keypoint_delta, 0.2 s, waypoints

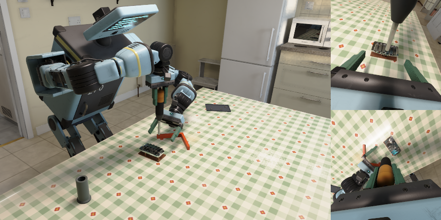R -12 428 1029, 0 100 1, -85 0 -53, 34. L -1 601 1052, -47 49 -73, -84 0 54, 110. Base. Camera 1429, 1 41 91, 100 -3 0

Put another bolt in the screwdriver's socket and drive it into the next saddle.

R495500492471499484532499515 L492501488501501500501500500 B500500500
